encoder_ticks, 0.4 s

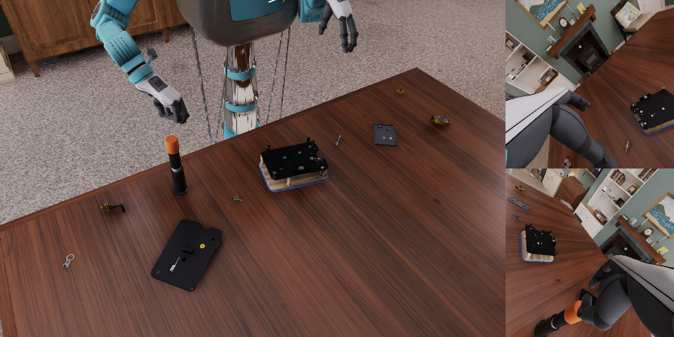R joints -17 37 25 111 64 -65 -31, 360 -414 1017, 9 4 -99, 91 39 10, 6, tips 17 32 106, 18 63 108, 6 43 74. L joints 22 -6 -29 128 -15 -115 20, 402 83 1141, 0 0 -100, -100 0 0, 96, tips 15 12 123, 21 -106 124, 4 -106 125. Torso joints 485. Base. Camera 1179 -676 1698, -59 37 -72, 53 85 0
1852,2472,2334,3317,2774,1303,1699,6,17,32,106,18,63,108,6,43,74,2296,1977,1722,3504,1881,738,2276,96,15,12,123,21,-106,124,4,-106,125,485,0,0,2048

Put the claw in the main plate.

1851,2472,2336,3315,2777,1303,1696,6,17,31,106,18,63,108,6,43,74,2297,1976,1719,3504,1879,737,2277,96,15,12,123,21,-106,124,4,-106,125,485,-16,-78,2081
